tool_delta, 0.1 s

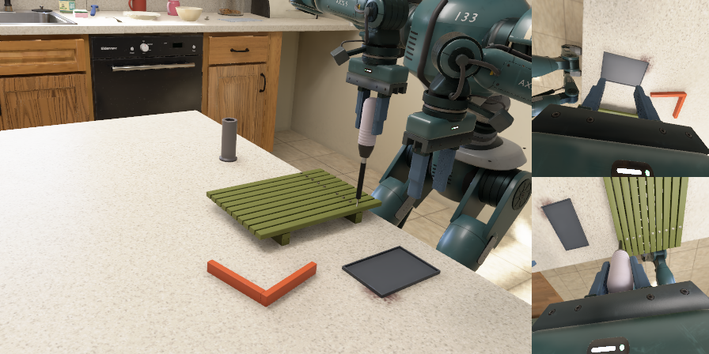R 219 275 928, 0 100 0, -57 0 82, 34. L 283 313 736, 0 100 0, -83 0 -56, 50. Base. Camera 485, 3 39 92, 100 -7 0

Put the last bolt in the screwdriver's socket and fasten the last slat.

R500500500500500500467 L500500500
